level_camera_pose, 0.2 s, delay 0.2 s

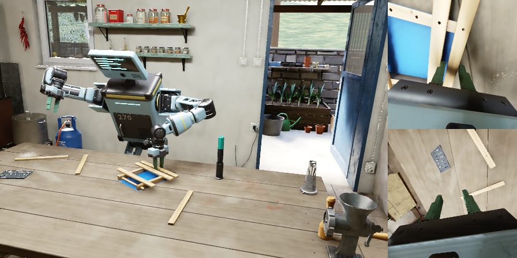R -803 363 1696, -10 90 -41, 21 43 88, 48. L -179 653 1565, 0 100 0, 67 0 74, 32. Base. Camera 691, 1 26 97, 100 -3 0
R299591674490590459521543588048 L455663641500600500567500574032 B500500500

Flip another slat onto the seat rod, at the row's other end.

L455662641500600500567499574039
